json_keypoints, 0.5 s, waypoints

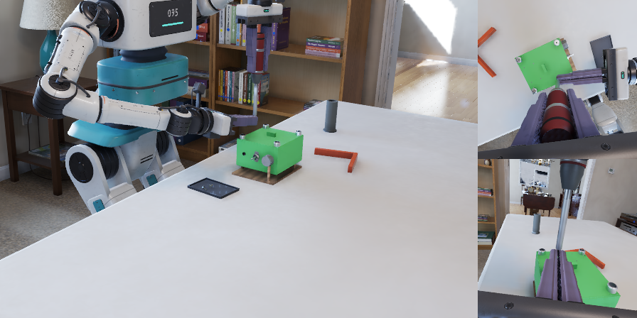R 435 -20 148, 29 94 -16, 96 -29 0, 2. L 440 -10 297, 0 0 -100, -29 -96 0, 34. Camera 1226 -1449 615, -47 81 -34, 86 51 3
{"right": {"points": [400.0, -133.4, 167.0, 424.4, -16.8, 148.3, 445.2, -23.3, 148.3]}, "left": {"points": [440.0, -10.5, 417.1, 432.3, -36.1, 297.1, 448.1, 15.4, 297.2]}}

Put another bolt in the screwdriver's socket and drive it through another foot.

{"right": {"points": [399.7, -133.3, 168.0, 424.6, -16.8, 150.4, 444.1, -22.8, 150.4]}, "left": {"points": [440.4, -9.6, 413.5, 437.7, -19.0, 293.5, 443.6, 0.1, 293.5]}}
